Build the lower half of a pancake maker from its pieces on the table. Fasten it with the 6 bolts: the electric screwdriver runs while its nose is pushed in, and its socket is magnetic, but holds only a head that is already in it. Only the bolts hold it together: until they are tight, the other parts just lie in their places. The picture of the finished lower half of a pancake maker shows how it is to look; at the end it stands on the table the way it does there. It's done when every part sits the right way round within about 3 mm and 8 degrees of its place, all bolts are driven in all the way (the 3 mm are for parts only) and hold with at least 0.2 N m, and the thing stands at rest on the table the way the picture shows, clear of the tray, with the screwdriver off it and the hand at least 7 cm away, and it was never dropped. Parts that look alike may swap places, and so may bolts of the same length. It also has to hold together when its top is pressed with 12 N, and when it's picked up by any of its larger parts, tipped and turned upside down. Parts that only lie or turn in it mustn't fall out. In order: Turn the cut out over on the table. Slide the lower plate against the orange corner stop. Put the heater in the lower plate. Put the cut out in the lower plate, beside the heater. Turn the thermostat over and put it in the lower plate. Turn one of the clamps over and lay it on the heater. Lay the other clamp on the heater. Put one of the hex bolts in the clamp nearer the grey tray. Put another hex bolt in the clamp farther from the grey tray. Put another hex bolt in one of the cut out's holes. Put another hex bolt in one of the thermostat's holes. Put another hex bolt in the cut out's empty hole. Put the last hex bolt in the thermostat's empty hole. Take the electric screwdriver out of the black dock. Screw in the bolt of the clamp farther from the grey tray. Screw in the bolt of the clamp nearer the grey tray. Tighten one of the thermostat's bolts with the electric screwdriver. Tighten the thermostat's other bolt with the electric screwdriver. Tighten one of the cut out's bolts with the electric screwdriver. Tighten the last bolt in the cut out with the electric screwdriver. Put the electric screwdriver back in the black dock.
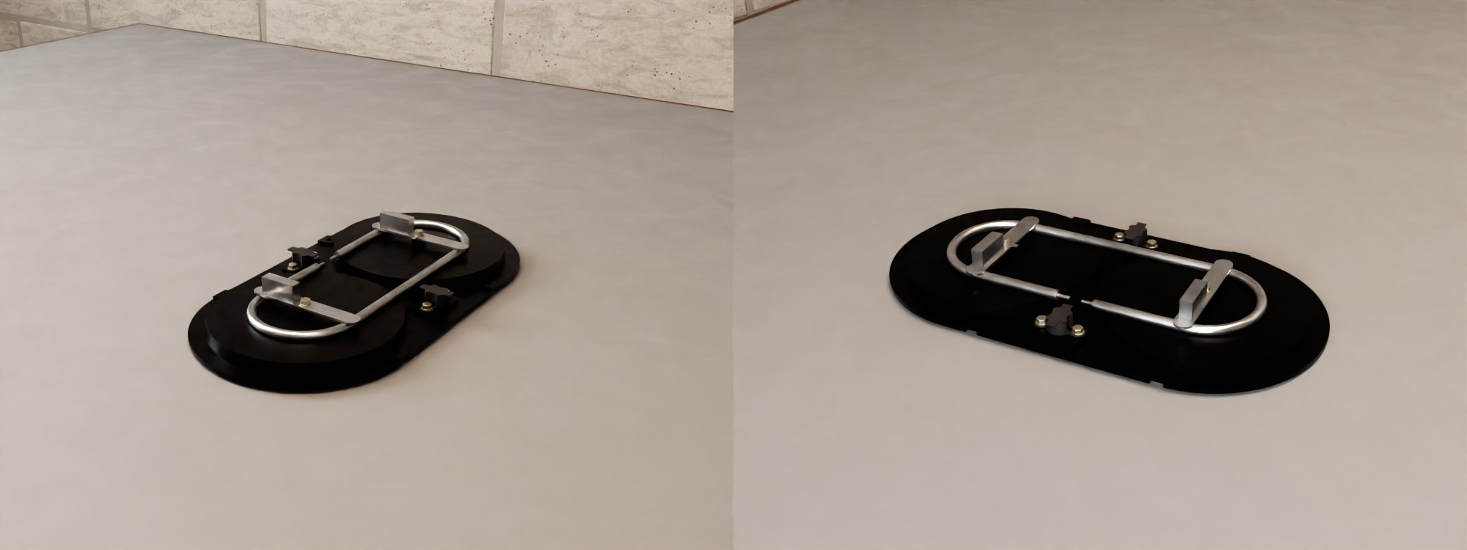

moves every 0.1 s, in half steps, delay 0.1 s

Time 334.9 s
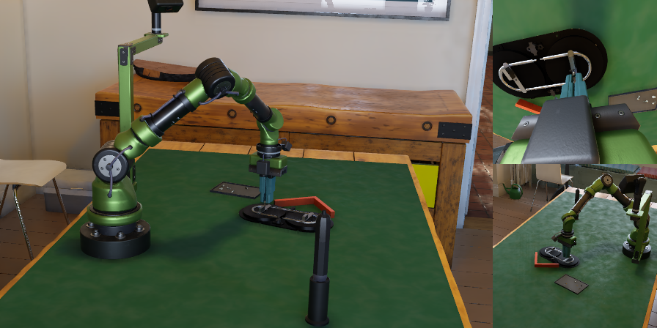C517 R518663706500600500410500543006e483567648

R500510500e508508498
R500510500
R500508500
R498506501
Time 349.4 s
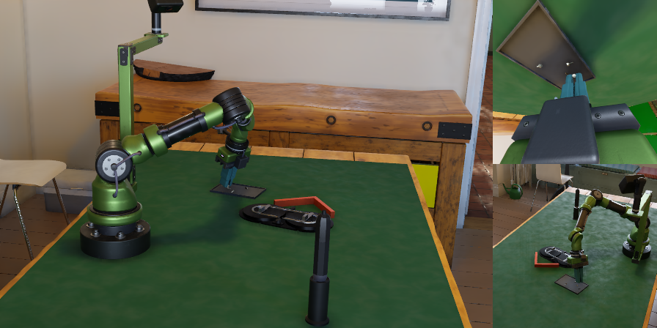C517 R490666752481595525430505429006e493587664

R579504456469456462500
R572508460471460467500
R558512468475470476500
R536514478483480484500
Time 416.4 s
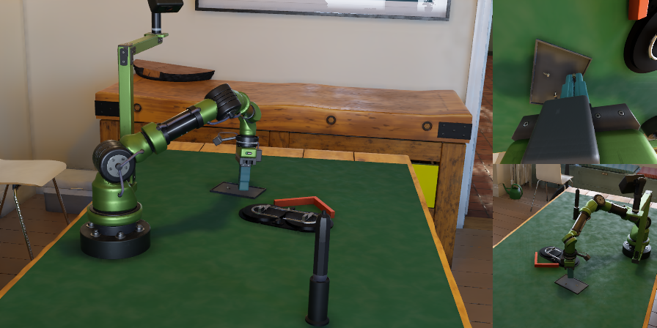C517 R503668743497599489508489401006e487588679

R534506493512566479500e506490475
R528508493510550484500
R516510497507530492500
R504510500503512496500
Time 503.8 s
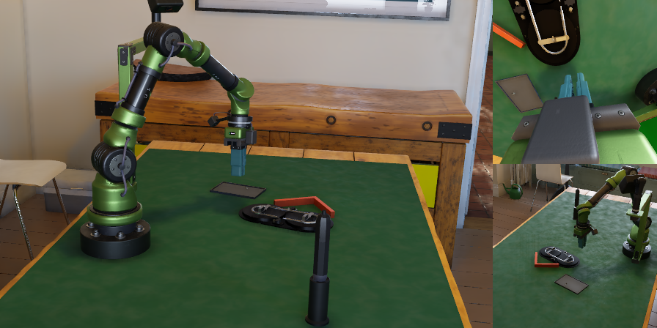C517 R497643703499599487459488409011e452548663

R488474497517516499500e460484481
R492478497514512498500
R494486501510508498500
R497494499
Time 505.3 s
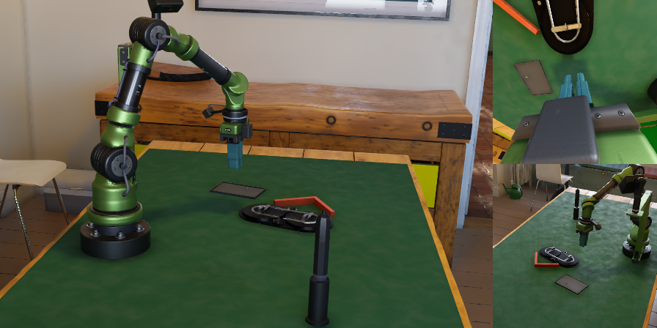C517 R496640710503600505469506405011e444544660

R520536594515424480497e534522539
R519538597514422478500
R519538597512422474500
R521538596511424471500
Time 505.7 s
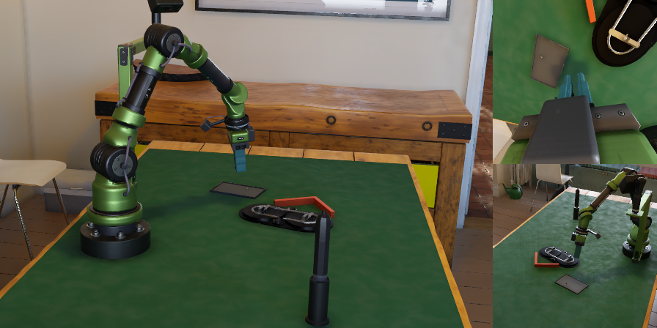C517 R500648730510598518525515404012e452549667

R520542594510424469500
R520542594507426468500
R521540587507432468500
R515544570505448473500
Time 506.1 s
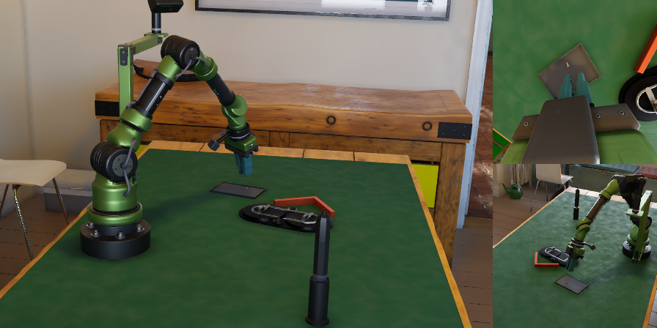C517 R504657750518593532574509433012e461557676

R510548549503464479500
R504540527501480488500
R502528508
R500514500
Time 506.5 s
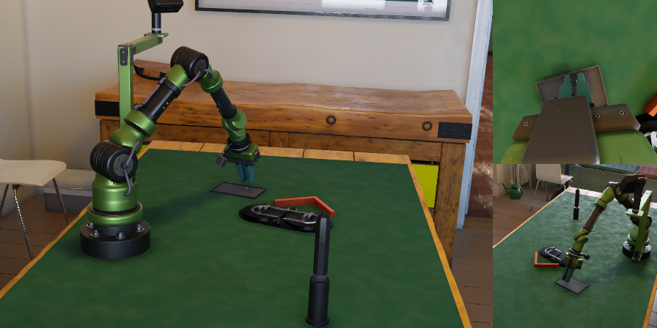C517 R506665759521590538588500452012e466565683

hold
R500502500
hold
R500500500
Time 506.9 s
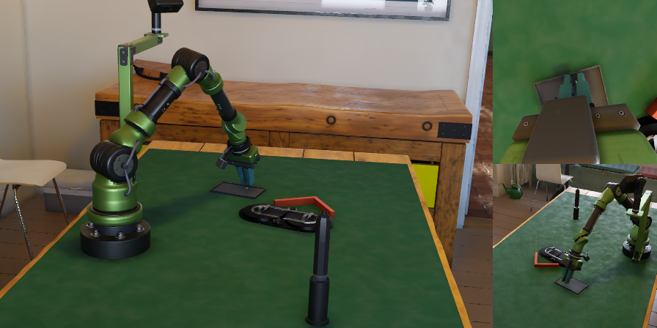C517 R506667759521590538588500452012e466566684

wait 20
R500502500
R500506500
R499510498
R499512498501500497500
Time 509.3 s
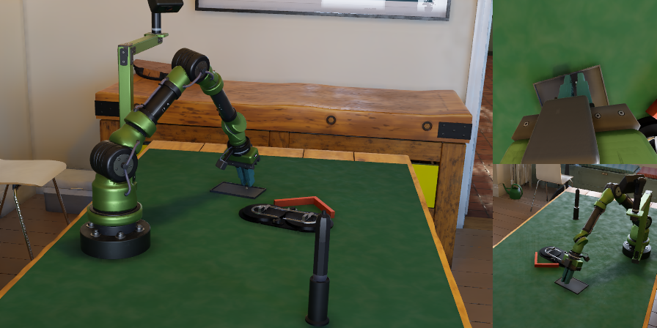C517 R506668759521590538588500452012e466566684

R499512498
R500508500500500500500
hold
hold
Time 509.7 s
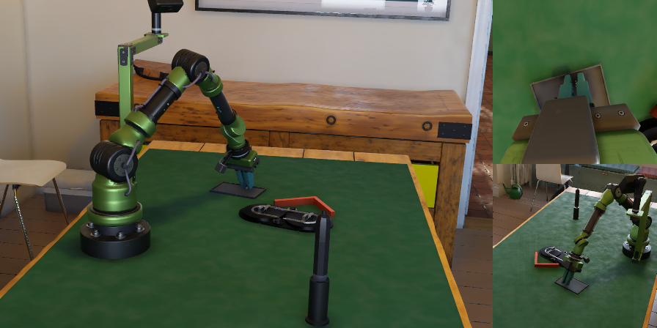C517 R506670759521590538588500452012e466567685

R499500498500500500488
hold
R500500500
hold
hold
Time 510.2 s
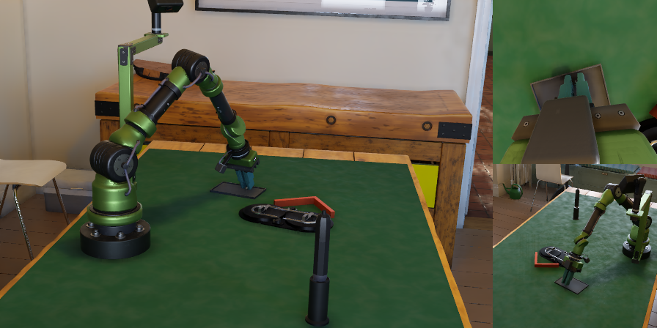C517 R505670759521590538588500452007e466567685

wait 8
R500498500
R500494500
R499488498498500501500
R500486491493498503500
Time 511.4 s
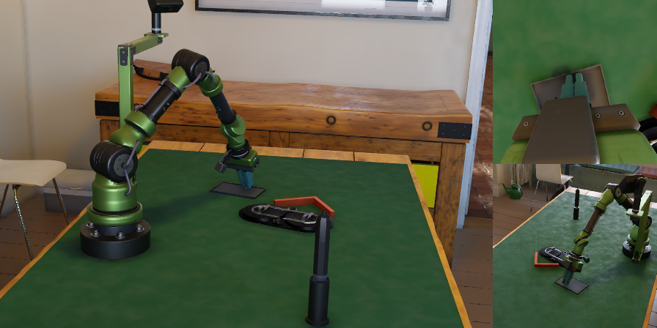C517 R505669759521590538588500452006e466566685

R500486480484496508500
R497492466471494514500
R496498453462492518500
R494504445457492520500
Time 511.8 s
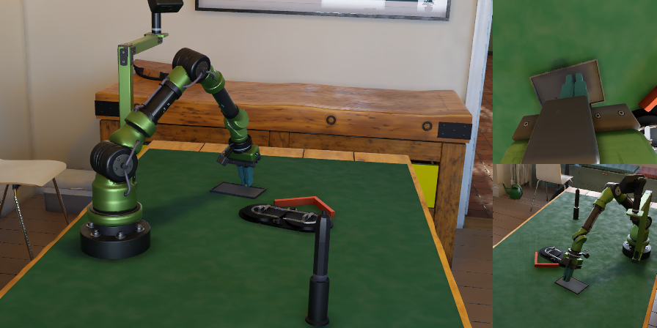C517 R505666755516595528589499454006e467566683

R493508443457492520500
R494512454465492519500
R494514469476494514500
R497512484486498507500
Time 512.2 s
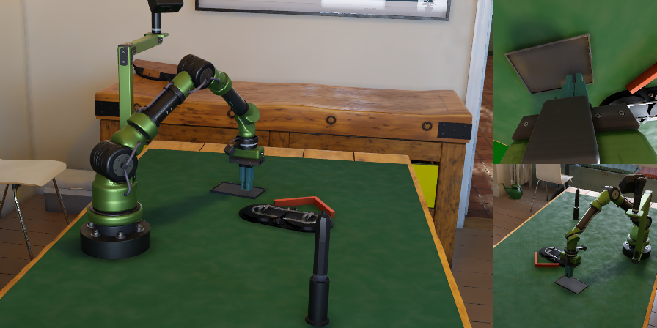C517 R504668744501600499592499460006e470571686

R497508495
R499506498
hold
hold
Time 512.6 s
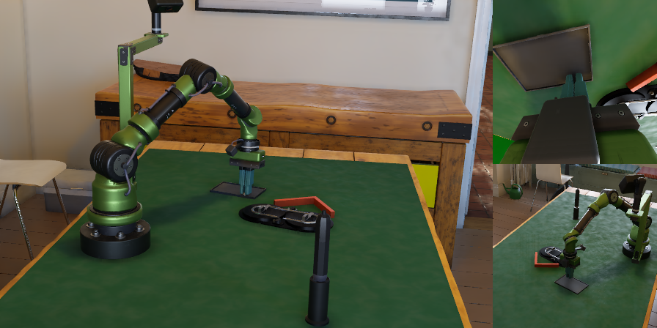C517 R504670741498600493592499461006e471573688

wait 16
R501502502
hold
R503504501
R503502501
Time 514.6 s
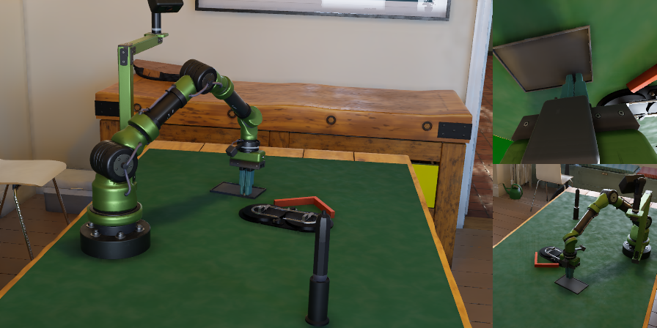C517 R504670742498600493592499461006e471574688

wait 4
R500502500500500500514
R500502500500500500506
hold
hold
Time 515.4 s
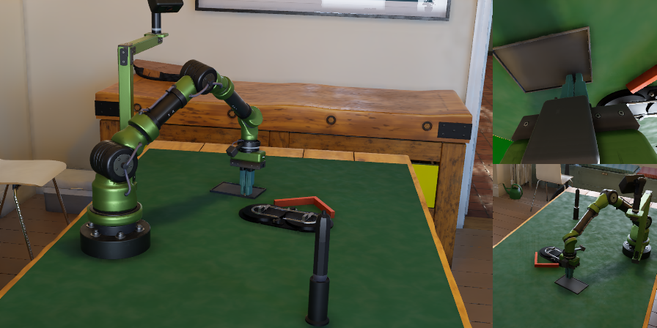C517 R504670742498600493592499461006e471574688

hold
hold
hold
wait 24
R500500500504500498500
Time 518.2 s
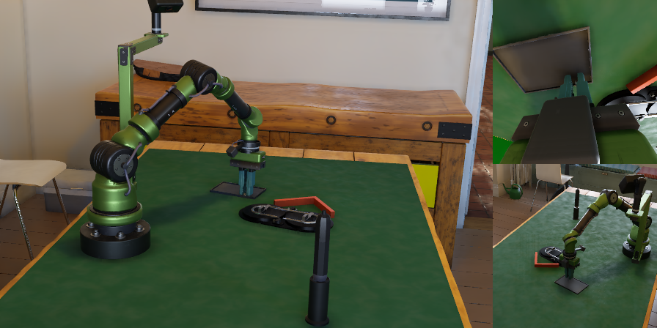C517 R504670742498600493592499461012e471574688

R500498500514500493500
R502496499524500491500
R502496499532500487500
R501496502537500485500
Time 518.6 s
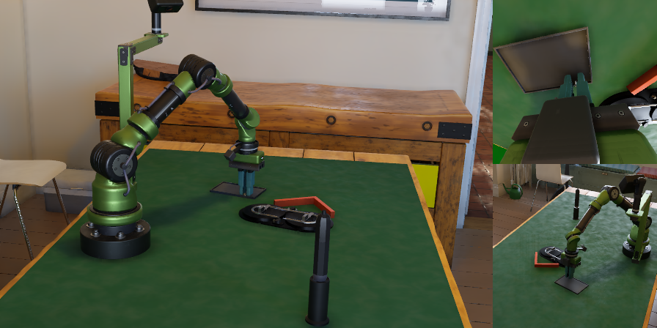C517 R504670742503600506592500461012e471570684

R499494503541500483500
R500494500542500482500
R500494500544500481500
R500494500545500479500
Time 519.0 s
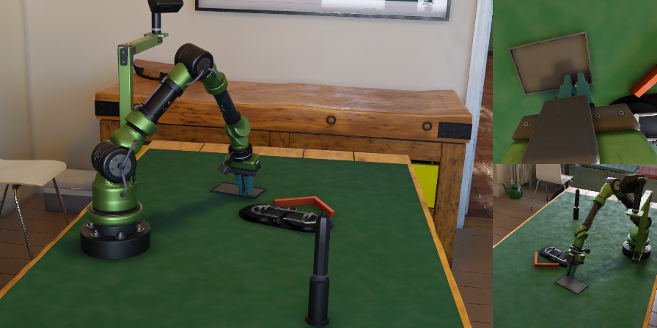C517 R504669742515592535592500461012e469562674

R498494501543500480500
R499494498542500482500
R499494498541500483500
R500496500537500485500
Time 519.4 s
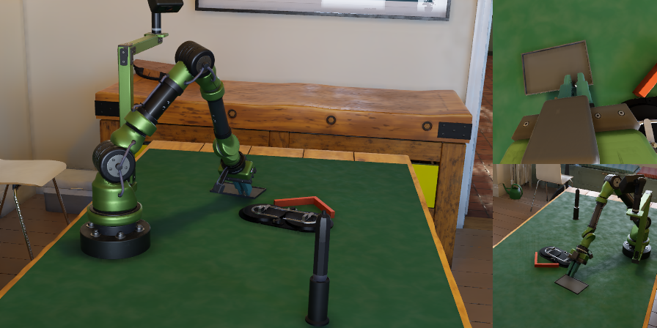C517 R504668741527574562592500460012e470560668

R500496500531500485500
R500498500524500489500
R500498500513500494500
R500500500504500498488
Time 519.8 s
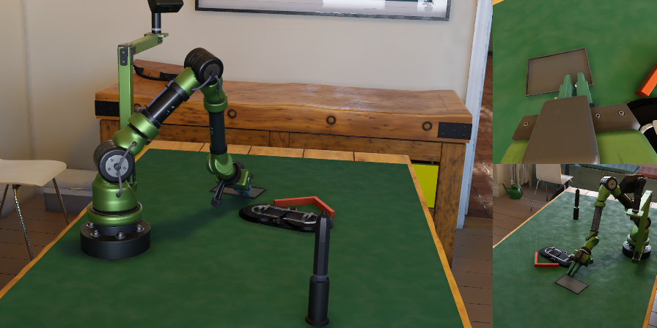C517 R504667741533557575592500460012e475564666

hold
hold
hold
hold
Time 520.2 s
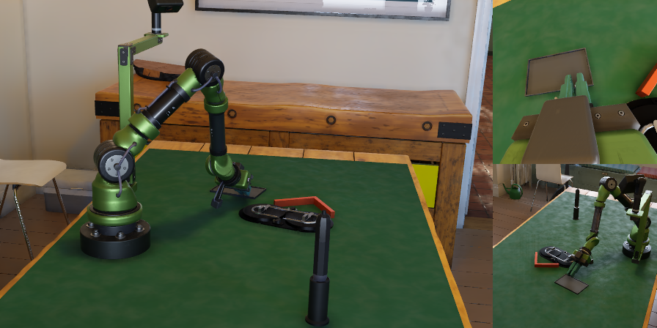C517 R504667741533557575592500460006e476564666

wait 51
R500496500
R500490500
R501482497
R502472495499502503500
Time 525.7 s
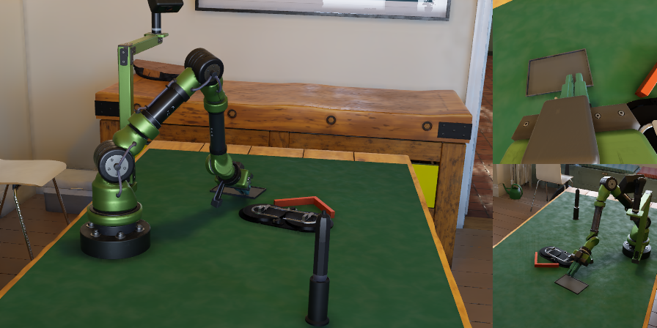C517 R504666741533557575592500460006e475564665

R507464488498506510500
R516462477496512520500
R522468463492522530500
R532480445488532541500
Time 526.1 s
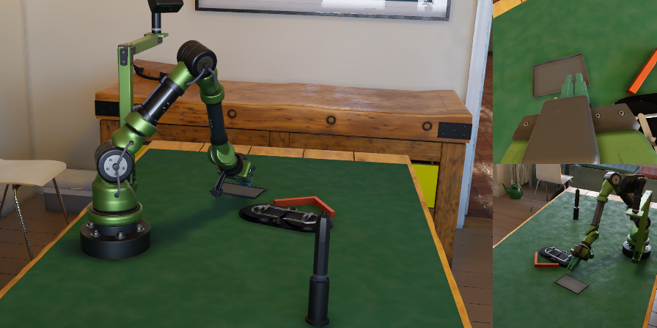C517 R505659739532561573589506456006e471558660

R536490432485540547500
R540498421483546548500
R538504416482550546500
R535506415481552544500
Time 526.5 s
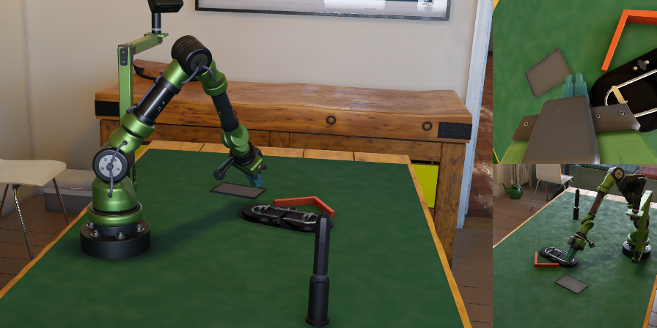C517 R513656725528577557568525431006e470555647

R536504417479554541500
R536506417478558537500
R532506418476560533500e497498517
R534506418476560529500
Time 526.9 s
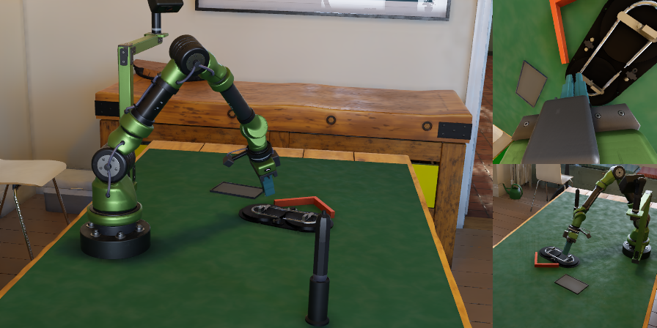C517 R521658707521592534526528408006e468554645

R535506419474560525500
R532508423474558519500
R526512433476552514500
R520520449482540509500
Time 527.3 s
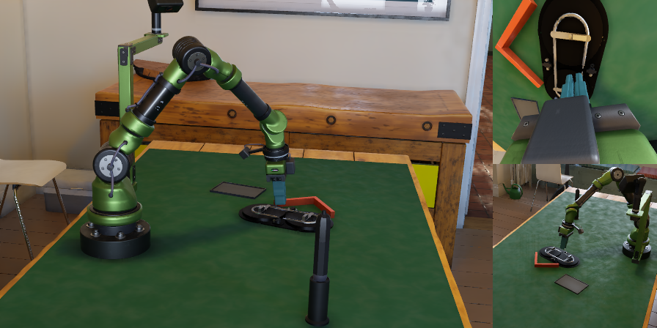C517 R528659690512599509479511403006e470555649

R515524466486526504500
R508528483492514502500
R504524494
R499518498
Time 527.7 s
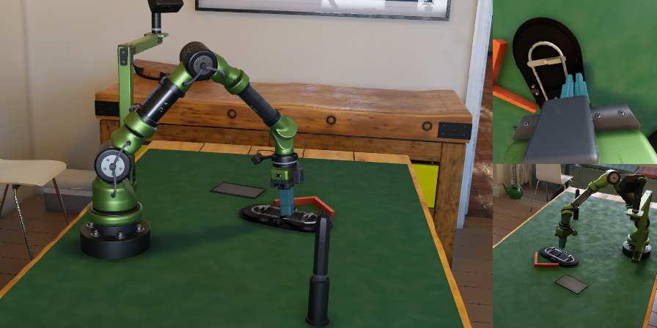C517 R531663682509600496458500409006e473558653

R499510498500500500500
R500504500
hold
hold
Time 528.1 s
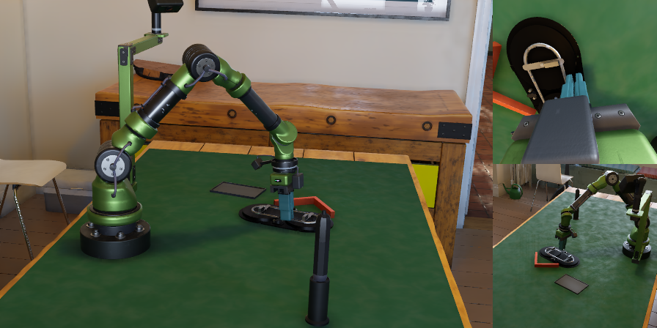C517 R531666682508600496458500409006e475560653

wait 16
R500502500
R498504501
R498506501
R498506501
R500506500
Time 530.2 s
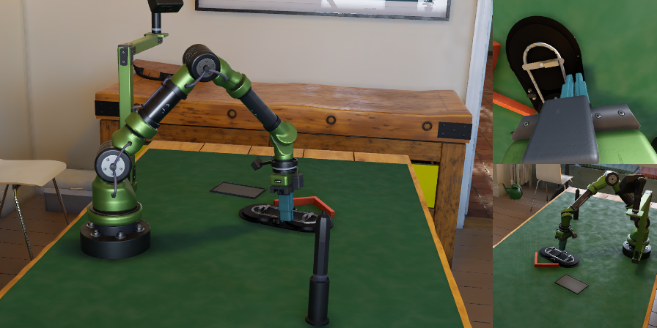C517 R531667682508600496458500409006e475560654

R500506500
R500506500
R498506501
R498508501
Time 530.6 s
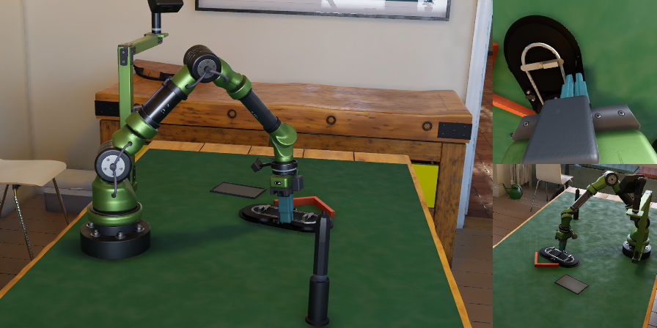C517 R531668682509600496458500409006e475560654

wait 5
R498506501
R498500501
R498496501
hold
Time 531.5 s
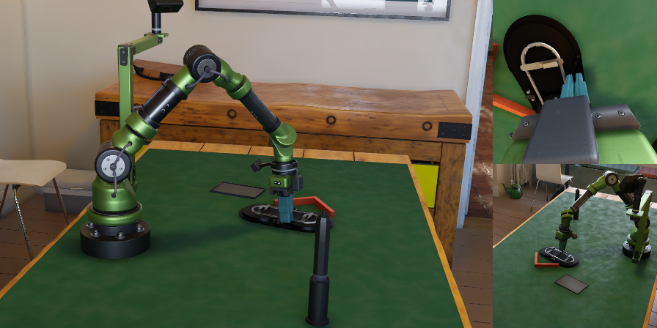C517 R531668682508600496458500409006e475560654

hold
hold
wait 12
R499500498
R499502498
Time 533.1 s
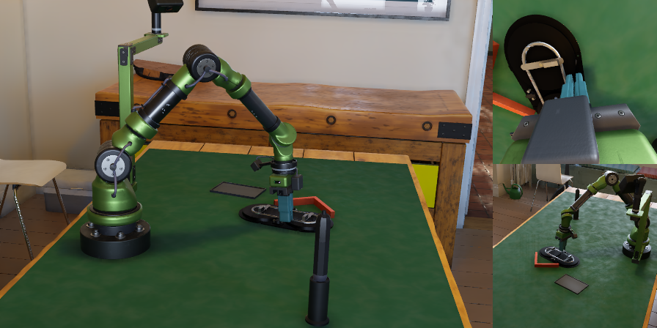C517 R531667682508600496458500409006e475560654

R500504500
R500506500
R500506500
R499504498
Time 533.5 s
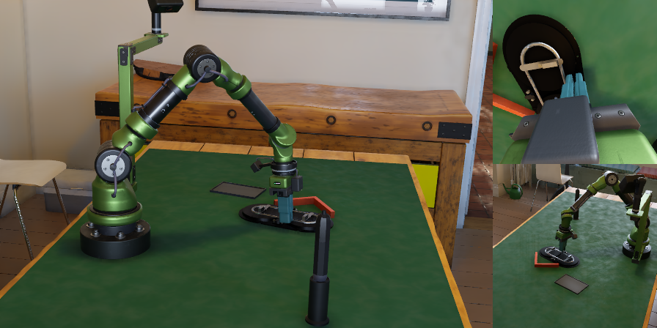C517 R531668682508600496458500409006e475560654

R499502498
hold
hold
hold
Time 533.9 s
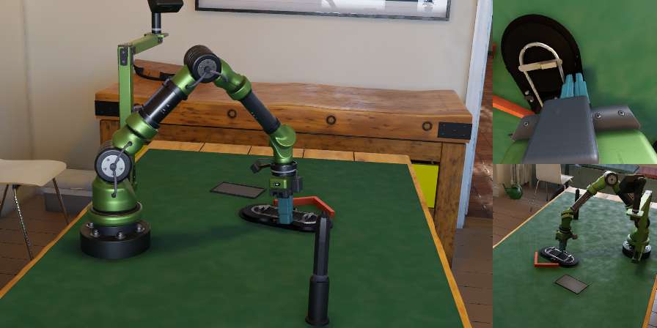C517 R531669681508600496458500409006e475560654

hold
R500500500500500500514
R500500500500500500505
hold
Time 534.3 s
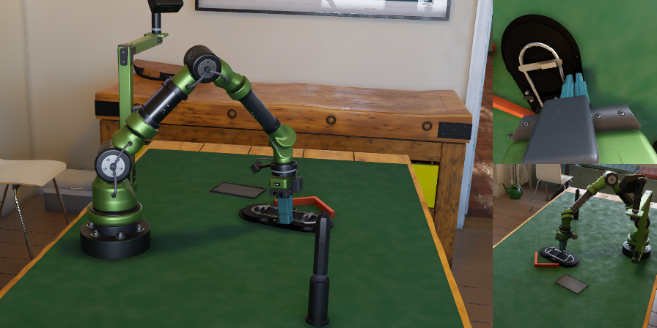C517 R531669681508600496458500409006e475560654

hold
hold
hold
hold
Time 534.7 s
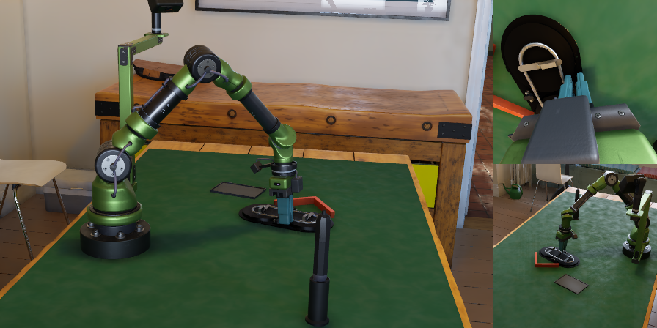C517 R531669681508600496458500409011e475560654

hold
hold
hold
hold
